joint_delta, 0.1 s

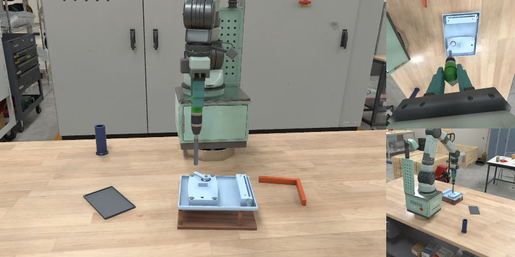R joints -11 11 -23 124 5 46 74, 350 -100 310, -1 -1 -100, 100 0 -1, 31. Camera 1257 -218 573, -93 11 -35, 11 99 1

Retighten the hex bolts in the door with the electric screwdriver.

R484514510487505500523469
